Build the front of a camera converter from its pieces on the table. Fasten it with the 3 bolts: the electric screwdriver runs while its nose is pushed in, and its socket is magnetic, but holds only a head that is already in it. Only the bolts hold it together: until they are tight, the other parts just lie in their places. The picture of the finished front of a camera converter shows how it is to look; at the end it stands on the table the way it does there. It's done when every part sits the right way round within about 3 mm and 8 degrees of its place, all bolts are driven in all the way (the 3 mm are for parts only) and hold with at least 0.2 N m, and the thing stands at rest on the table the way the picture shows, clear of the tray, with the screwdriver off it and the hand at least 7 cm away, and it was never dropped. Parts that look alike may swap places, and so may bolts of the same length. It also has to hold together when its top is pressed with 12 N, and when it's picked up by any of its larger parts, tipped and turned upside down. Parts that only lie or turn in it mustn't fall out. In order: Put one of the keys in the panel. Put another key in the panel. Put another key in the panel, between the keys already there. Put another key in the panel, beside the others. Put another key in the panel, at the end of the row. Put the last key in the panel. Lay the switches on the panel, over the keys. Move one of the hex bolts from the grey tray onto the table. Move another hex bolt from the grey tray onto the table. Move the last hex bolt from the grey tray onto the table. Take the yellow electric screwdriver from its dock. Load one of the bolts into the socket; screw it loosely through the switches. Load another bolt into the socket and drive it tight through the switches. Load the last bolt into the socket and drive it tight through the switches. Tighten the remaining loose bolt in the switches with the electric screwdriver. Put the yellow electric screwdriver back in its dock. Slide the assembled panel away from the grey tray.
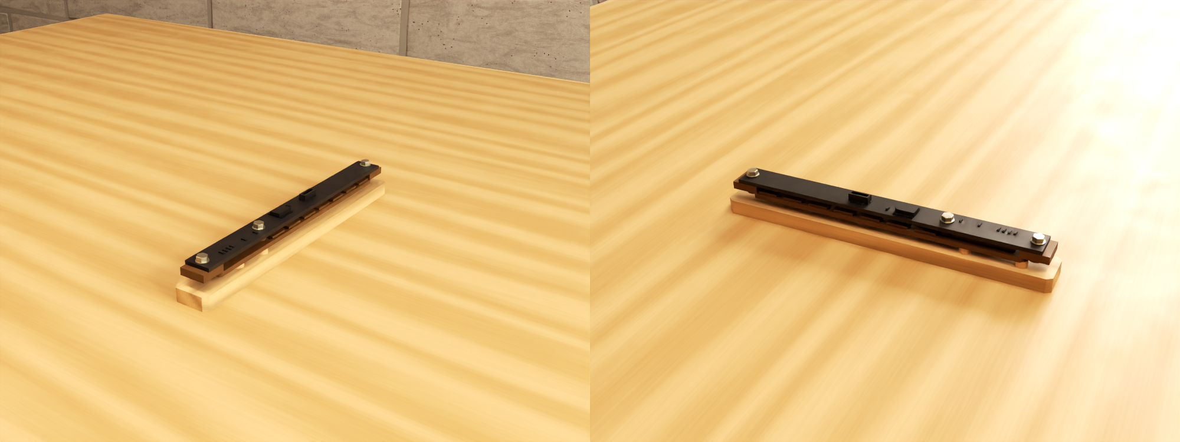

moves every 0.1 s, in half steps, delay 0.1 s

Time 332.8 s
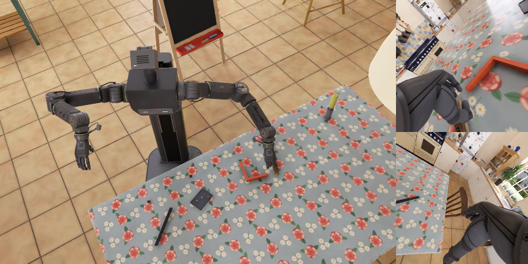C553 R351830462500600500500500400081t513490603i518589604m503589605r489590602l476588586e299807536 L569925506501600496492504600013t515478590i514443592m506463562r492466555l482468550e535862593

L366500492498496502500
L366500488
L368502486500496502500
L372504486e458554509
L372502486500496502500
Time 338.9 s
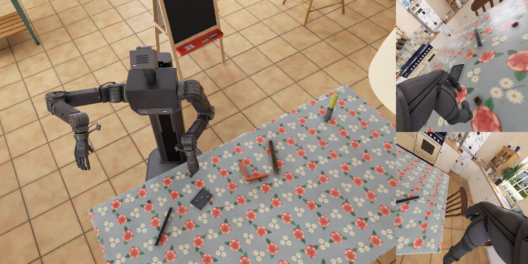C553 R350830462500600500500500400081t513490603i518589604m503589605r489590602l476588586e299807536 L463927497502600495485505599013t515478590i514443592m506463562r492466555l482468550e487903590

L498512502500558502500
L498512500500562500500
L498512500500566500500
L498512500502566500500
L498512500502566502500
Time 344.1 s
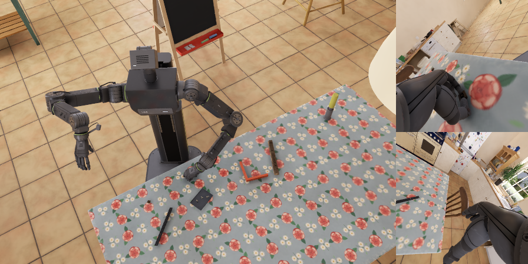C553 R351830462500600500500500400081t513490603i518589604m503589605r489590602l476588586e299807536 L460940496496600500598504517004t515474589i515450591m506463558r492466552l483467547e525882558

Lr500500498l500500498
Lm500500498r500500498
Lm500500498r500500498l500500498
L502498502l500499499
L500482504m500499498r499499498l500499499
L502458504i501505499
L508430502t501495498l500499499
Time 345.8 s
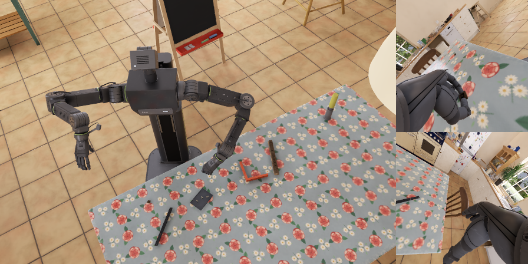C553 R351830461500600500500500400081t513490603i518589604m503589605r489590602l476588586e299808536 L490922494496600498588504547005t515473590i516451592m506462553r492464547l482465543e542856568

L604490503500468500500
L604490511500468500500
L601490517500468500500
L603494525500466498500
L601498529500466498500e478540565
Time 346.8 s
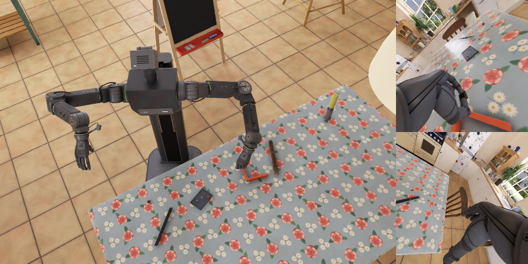C553 R351830461500600500500500400081t513490603i518589604m503589605r489590602l476588586e299807536 L536920501497600497554504584004t514473590i516451592m506462553r492464547l482465543e538857591

L586518559500468500500
L586518561500468500500
L584518563500468498500
L584520563502468498500
L582520561502468498500t501495499
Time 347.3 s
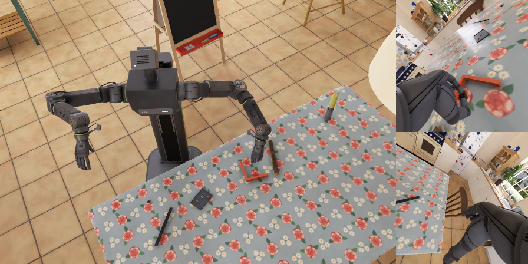C553 R351830461500600500500500400081t513490603i518589604m503589605r489590602l476588586e299807536 L556923513498600495532505595004t514473590i516451592m506462553r492464547l482465543e532863599

L582520561502468500500
L582518561500468500500
L582518561500468500500
L578518557500470500500e498504496
L565516546500476500500i501506497
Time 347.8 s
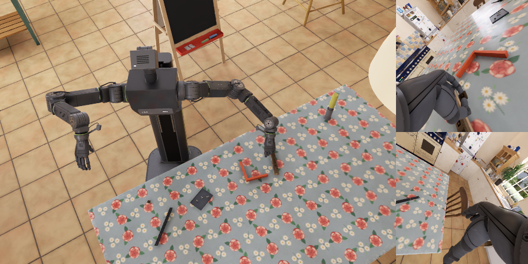C553 R351830461500600500500500400081t513490603i518589604m503589605r489590602l476588586e299807536 L575927526499600495508505600004t515473590i516451592m506462553r492464547l482465543e530865602

L547512536502482498500
L529508523502488498500t501495498
L516504515502492498500
Li500505497
L502500504500498500500
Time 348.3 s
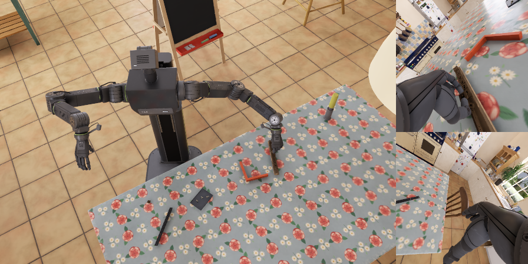C553 R351830461500600500500500400081t513490603i518589604m503589605r489590602l476588586e299807536 L586929533500600496495504600004t515473590i516451592m506462553r492464547l482465543e530866600

hold
hold
hold
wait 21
Li501505498
hold
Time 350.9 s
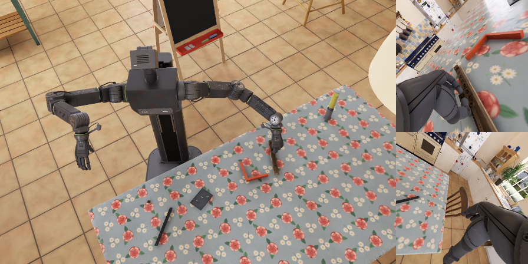C553 R351830461500600500500500400081t513490603i518589604m503589605r489590602l476588586e299807536 L586930534500600496494504600004t515473590i515451591m506462553r492464547l482465543e530866600

hold
Lt500495498
hold
hold
hold
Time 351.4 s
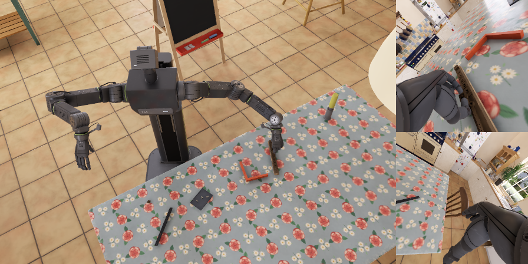C553 R351830461500600500500500400081t513490603i518589604m503589605r489590602l476588586e299807536 L586930534500600496494504600004t515473590i515451592m506462553r492464547l482465543e530866600

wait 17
L496504500
L494512498
L494518498500502500500
L496518500
L498514500
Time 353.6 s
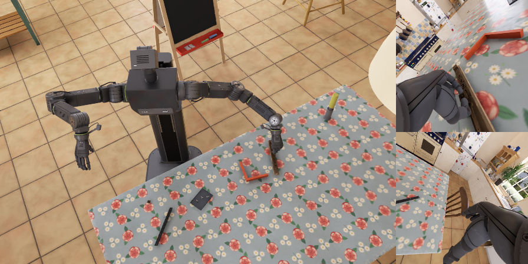C553 R351830461500600500500500400081t513490603i518589604m503589605r489590602l476588586e299807536 L586932533500600496494504600004t515473590i515451592m506462553r492464547l482465543e530867600

hold
hold
hold
hold
hold
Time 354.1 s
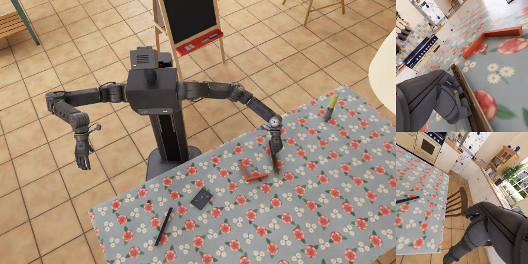C553 R351830461500600500500500400081t513490603i518589604m503589605r489590602l476588586e299807536 L585933533499600496495504600004t515473590i515451592m506462553r492464547l482465543e530868598

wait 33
Li501506497
L500500502
L500500504
hold
hold
hold
L500500502
hold
hold
hold
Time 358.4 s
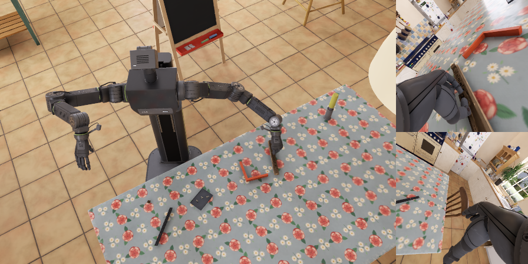C553 R351830461500600500500500400081t513490603i518589604m503589605r489590602l476588586e299807536 L586933533499600496495504600004t515473590i515451592m506462553r492464547l482465543e530868598

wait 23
Lt500496499
hold
hold
hold
hold
hold
hold
hold
hold
hold
L500500502
L500498504
hold
hold
hold
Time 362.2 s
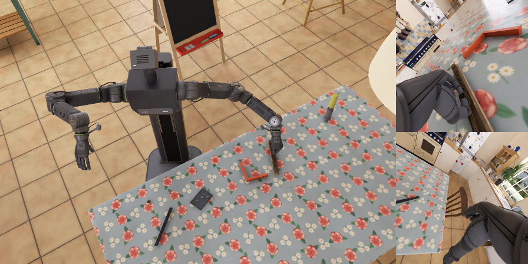C553 R351830461500600500500500400081t513490603i518589604m503589605r489590602l476588586e299807536 L586933533499600496495504600004t515473590i515451592m506462553r492464547l482465543e530868599

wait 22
Lt500495498
hold
hold
hold
hold
hold
hold
hold
hold
hold
hold
hold
hold
hold
hold
Li501505497
Lt500498499i500502499
Lt500501500i500500501
Li500499500
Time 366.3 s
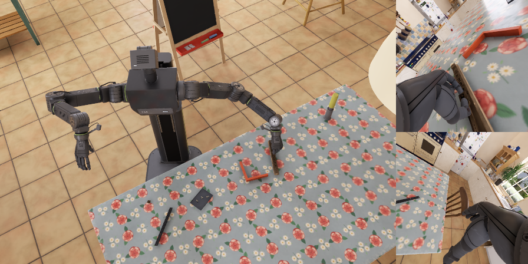C553 R351830461500600500500500400081t513490603i518589604m503589605r489590602l476588586e299807536 L586933533499600496495504600004t515474590i515451592m506462553r492464547l482465543e530868599

Lt500502500i500498500
Lt500502500i500498499
Lt500504500i500497499
Lt500504500
Lt500504500
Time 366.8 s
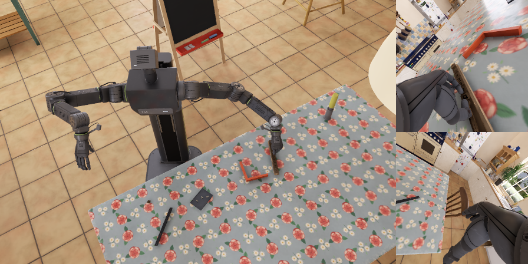C553 R351830461500600500500500400081t513490603i518589604m503589605r489590602l476588586e299807536 L586933533499600496495504600008t514476590i515448592m506462553r492464547l482465543e530868599

hold
Lt500500501
Lt500499500
hold
Lt500499500
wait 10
Lt500501500
hold
hold
hold
hold
hold
hold
hold
Lt500500501
hold
hold
hold
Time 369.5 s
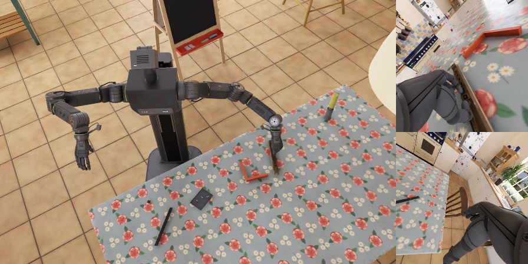C553 R351830461500600500500500400081t513490603i518589604m503589605r489590602l476588586e299807536 L586933533499600496495504600012t514479591i515446591m506462553r492464547l482465543e530868599

hold
L502492502
L506480498
L520472491i499497500m500501504r500500502l500501501
L543474479498500498500t500499499m500502506r500500503l500502504
L553482474m500502506r500503504l500501503
L551488476m499500505r500502505l500500504
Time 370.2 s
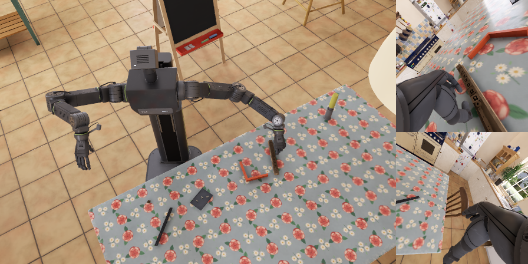C553 R351830462500600500500500400081t513490603i518589604m503589605r489590602l476588586e299807536 L591929531500600495495504600012t514478591i514444591m506464557r492464549l482467545e532866596

L535492483m499499504r500500503l500500504
L518494493r500499503
Lr500500502l501501502
Lr500501502
hold
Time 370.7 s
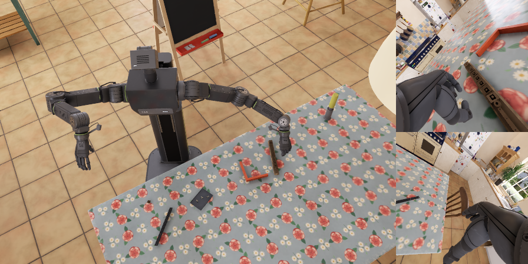C553 R351830462500600500500500400081t513490603i518589604m503589605r489590602l476588586e299807536 L597928528500600495495505600012t514478590i514443591m505463562r492466554l482467549e536865587

hold
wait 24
L494500508502500500500
L483502519506500500500
L469504537512500500500
L454506553520502501500e488478564
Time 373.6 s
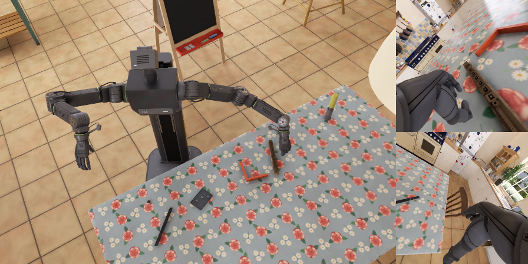C553 R351830461500600500500500400081t513490603i518589604m503589605r489590602l476588586e299807536 L596928529500600497495503600012t514478590i514443591m505463562r492466555l482467550e535865588

L452508554520502501500
L459514545518502503500
L473514527
L488514514
L496510506
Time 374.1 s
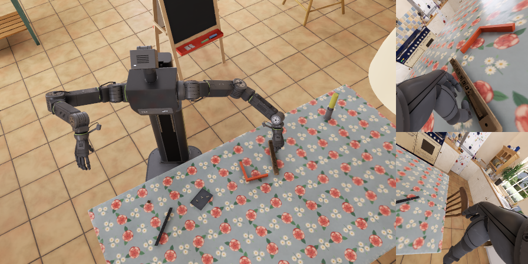C553 R351830462500600500500500400081t513490603i518589604m503589605r489590602l476588586e299807536 L587931539500600510495490599012t514478590i514443591m505463562r492466555l482467550e533862599

L500508502
L500508502
L498510502
L498510502i500499501
hold
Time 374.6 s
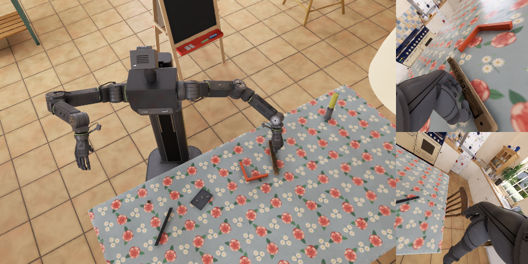C553 R351830462500600500500500400081t513490603i518589604m503589605r489590602l476588586e299807536 L587933540499600510496490599012t514478590i515444590m505463562r492466555l482467550e532863599

L500500502
L500490502i499498502
L500484502i499498502
Li499498502
L490492502i500501500
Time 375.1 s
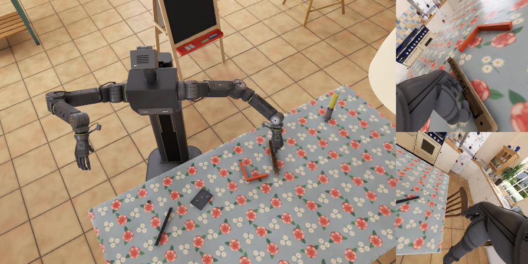C553 R351830461500600500500500400081t513490603i518589604m503589605r489590602l476588586e299807536 L587932540499600510496490599012t514478590i514443592m505463562r492466555l482467550e532862599

L476496499e489508516
L474500501i500501499
L482504501
L492506502
L498508502
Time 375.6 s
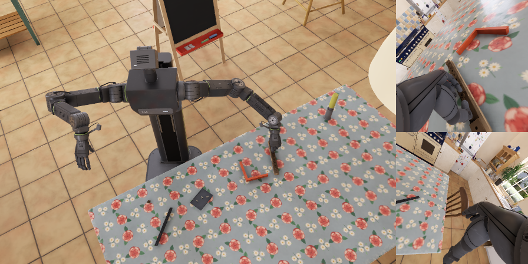C553 R351830461500600500500500400081t513490603i518589604m503589605r489590602l476588586e299807536 L584932539500599510496490599012t514478590i514443592m505463562r492466555l482467550e531863602

L498510502
L498510502
L498508502
hold
L500498504
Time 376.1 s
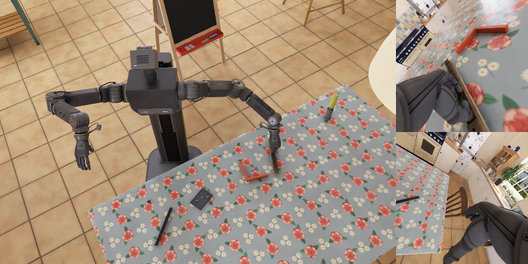C553 R351830461500600500500500400081t513490603i518589604m503589605r489590602l476588586e299807536 L583933539499600510496490599012t514478590i514444591m505463562r492466555l482467550e530864602

L500486502
L500482502
hold
L502490496496500500500
L510494486488500500500
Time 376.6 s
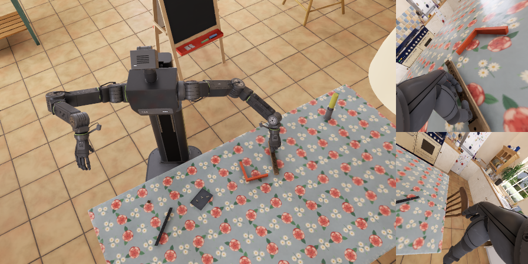C553 R351830461500600500500500400081t513490603i518589604m503589605r489590602l476588586e299807536 L583932539499599510496490599012t514478590i514443592m505463562r492466555l482467550e530863602

L517496477480500497500
L519500473476500497500
L515500476478500497500
hold
L502498496
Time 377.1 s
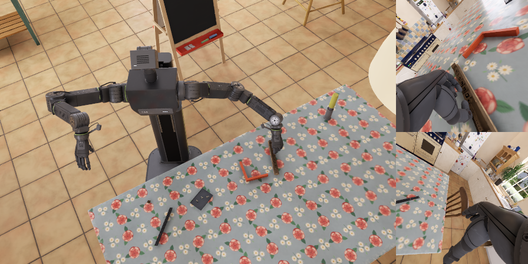C553 R351830461500600500500500400081t513490603i518589604m503589605r489590602l476588586e299807536 L586932534500600497496503600012t514478590i514443592m505463562r492466555l482467550e530868599

hold
hold
hold
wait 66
L502490500
L504478498
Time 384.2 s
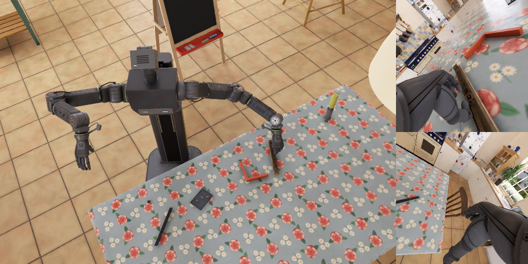C553 R351830461500600500500500400081t513490603i518589604m503589605r489590602l476588586e299807536 L587931533500600495496505600012t514478590i514443592m505463562r492466555l482467550e529869598

L520474491
L539484479500500502500
L549494474
L545498475
L531498485
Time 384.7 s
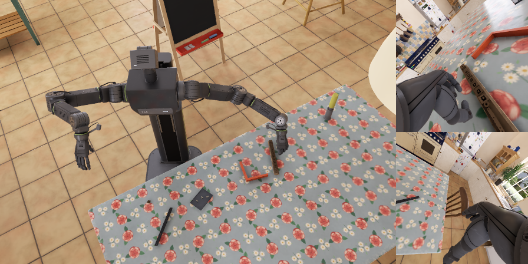C553 R351830461500600500500500400081t513490603i518589604m503589605r489590602l476588586e299807536 L594928530499600495496505600012t514478590i514443592m505463562r492466555l482467550e533867592

L514498494502500498500
hold
L500498502
hold
hold
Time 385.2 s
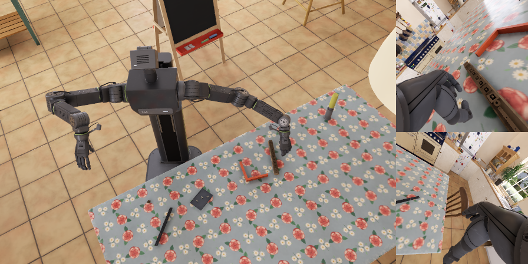C553 R351829462500600500500500400081t513490603i518589604m503589605r489590602l476588586e299807536 L597928528500600496496504600012t514478590i514443592m505463562r492466555l482467550e535866586

hold
hold
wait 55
L494498506
L483500515506500500500
L469502527512500500500
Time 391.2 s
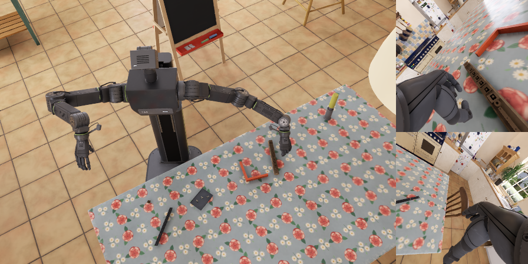C553 R351830461500600500500500400081t513490603i518589604m503589605r489590602l476588586e299807536 L597928528500600496496504600012t514478590i514443592m505463562r492466555l482467550e535866586

L453502540520500501500
L449504544520500501500
L457510539518502501500
L473514525
L488514512506500500500
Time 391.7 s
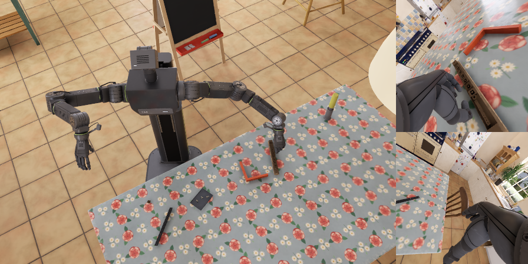C553 R351829462500600500500500400081t513490603i518589604m503589605r489590602l476588586e299807536 L588930536500600508496492600012t514478590i514443592m505463562r492466555l482467550e533864598

L496510504
L498510502
L500508502
L500510502
L500508502
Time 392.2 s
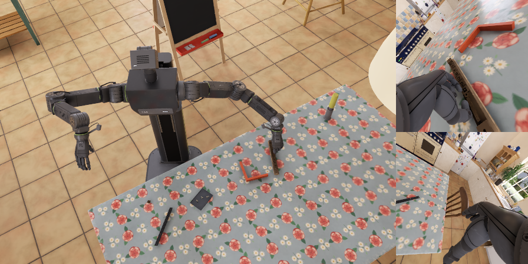C553 R351830461500600500500500400081t513490603i518589604m503589605r489590602l476588586e299807536 L587933538500599511496489599012t514478590i514443592m505463562r492466555l482467550e532864598

hold
L498496502
L498484502
L498478502
L500482502
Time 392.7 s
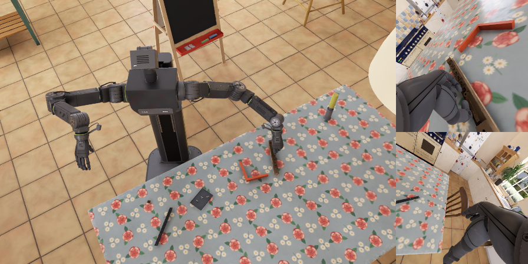C553 R351830461500600500500500400081t513490603i518589604m503589605r489590602l476588586e299807536 L587933538500599511496489599012t514478590i514443592m505463562r492466555l482467550e532865598

L500490504
L500496510
L500500514
L500504512
L498508508
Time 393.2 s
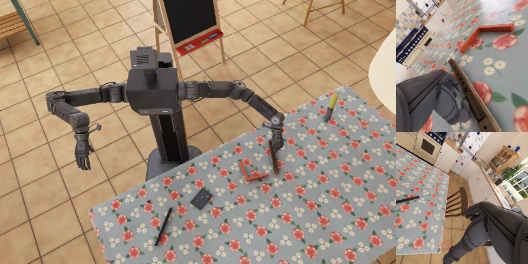C553 R351830461500600500500500400081t513490603i518589604m503589605r489590602l476588586e299807536 L587931539500599511496489599012t514478590i514443592m505463562r492466555l482467550e532864599

L498508502
L498510502
L500510502
L498508502
hold
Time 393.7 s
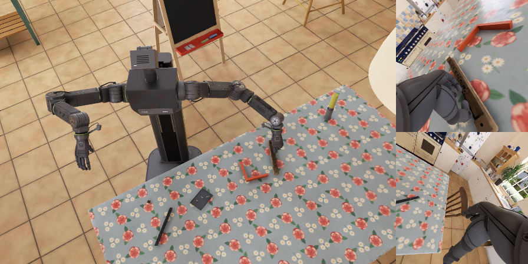C553 R351830461500600500500500400081t513490603i518589604m503589605r489590602l476588586e299807536 L587933539500599511496489599012t514478590i514443592m505463562r492466555l482467550e531865599

L498496502e504492500
L500486502
L500478500
hold
L498490498496502500500
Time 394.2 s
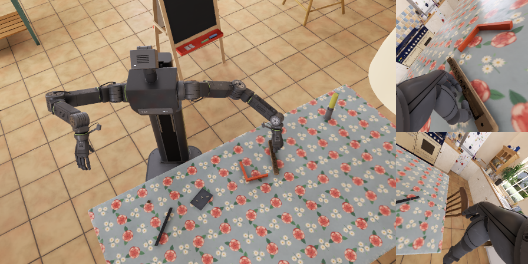C553 R351830461500600500500500400081t513490603i518589604m503589605r489590602l476588586e299807536 L587932539500599511496489599012t514478590i514443592m505463562r492466555l482467550e532864599

L496496490488500500500
L497498482480500499500
L499498478476500499500
L499496478478500499500
L498498486486500500500
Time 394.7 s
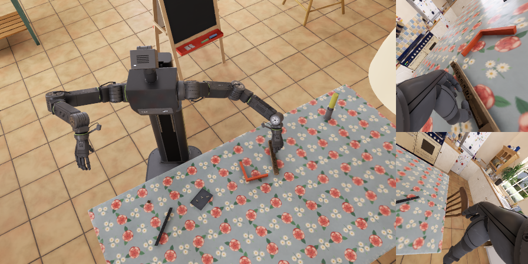C553 R351830461500600500500500400081t513490603i518589604m503589605r489590602l476588586e299807536 L587931536500600501496499600012t514478590i514443592m505463562r492466555l482467550e530866599

hold
hold
hold
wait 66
L500496502
L504486500
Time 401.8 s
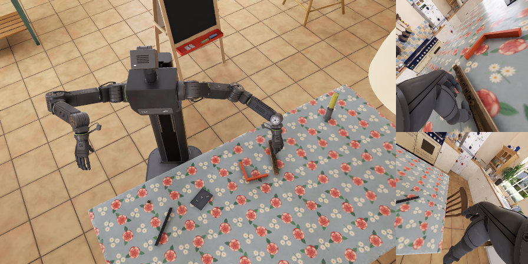C553 R351830461500600500500500400081t513490603i518589604m503589605r489590602l476588586e299807536 L587931534500600495496505600012t514478590i514443592m505463562r492466555l482467550e529868599

L510476496
L527478485
L545490473
L549500472
L543502477
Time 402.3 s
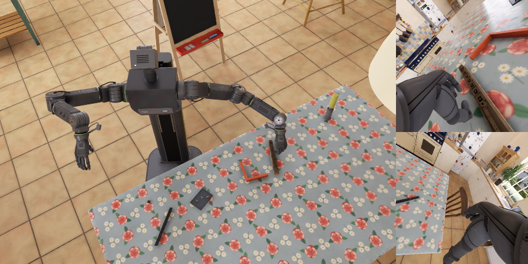C553 R351830462500600500500500400081t513490603i518589604m503589605r489590602l476588586e299807536 L592928531500600495496505600012t514478590i514443592m505463562r492466555l482467550e532867594

L526500487
hold
hold
hold
hold
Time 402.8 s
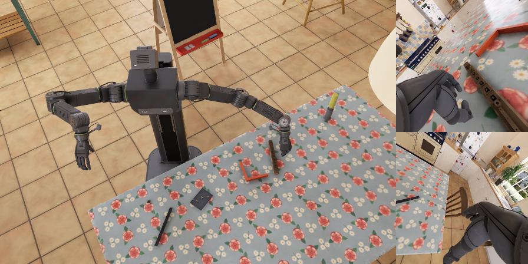C553 R351830461500600500500500400081t513490603i518589604m503589605r489590602l476588586e299807536 L597928528500600495496505600012t514478590i514443592m505463562r492466555l482467550e535866585

hold
hold
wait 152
L492492500
L480478495
L454472486
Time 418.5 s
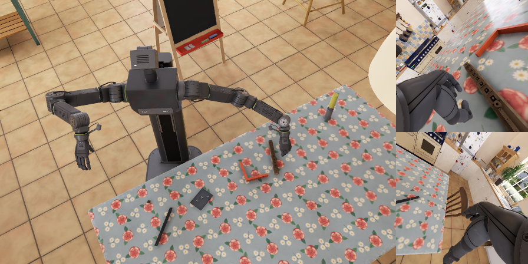C553 R351830461500600500500500400081t513490603i518589604m503589605r489590602l476588586e299807536 L596928528500600495496505600012t514478590i514443592m505463562r492466555l482467550e535866586

L423478475500502500500e482494565
L395488465
L379496458498504500500
L375500456
L377504458498504502500e471518535
